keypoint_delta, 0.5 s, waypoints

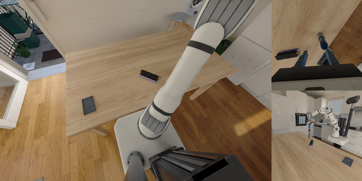R 411 489 556, -2 100 -3, 82 0 -57, 58. Base. Camera 1503, 0 86 51, 100 0 0

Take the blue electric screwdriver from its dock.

R525493484506499509505499508 B500500500
